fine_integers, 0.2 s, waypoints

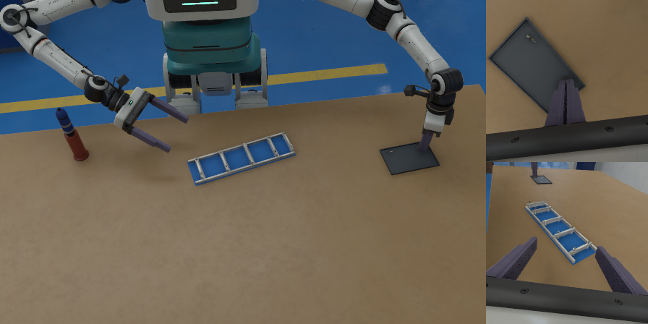R 391 -93 853, 33 85 -42, 93 -36 0, 109. L 412 639 775, 0 0 -100, -94 35 0, 2. Base. Camera 1350 150 1920, -62 -3 -78, 1 100 -5
39077,-9288,85327,-18445,-12610,-11728,10933,41207,63945,77500,17839,-25842,-49,166,0,0,0

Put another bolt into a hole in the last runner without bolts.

39090,-9265,85321,-18451,-12610,-11715,10933,41214,63942,77700,17829,-25831,-61,0,-8,-17,-4
